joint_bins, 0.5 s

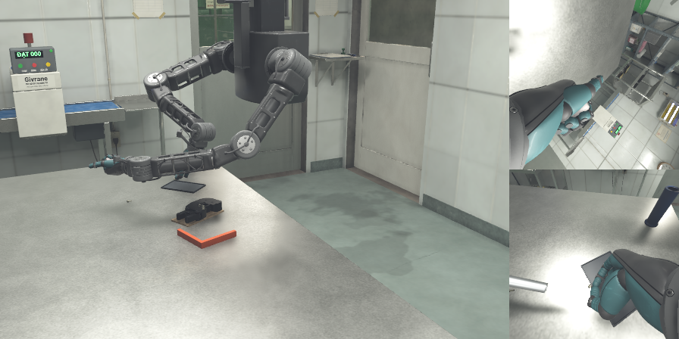R joints 73 10 -113 105 54 -97 -141, 392 -17 42, 50 20 -84, -19 -92 -34, 0, tips 18 40 106, 19 54 107, 7 44 63, -10 43 56. L joints 35 5 -28 55 107 -56 70, 637 -61 189, 2 -86 51, -37 47 80, 0, tips 67 -94 80, 21 -34 70, 5 -30 60, -11 -29 56. Torso joints 360. Base. Camera 1125 1814 700, -48 -82 -30, -86 51 -1

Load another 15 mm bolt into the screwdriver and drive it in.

134 131 109 155 79 139 126 0 128 128 128 128 128 128 128 128 128 128 128 128 128 128 128 127 128 128 127 0 128 128 128 128 128 128 128 128 128 128 128 128 129 128 128 128
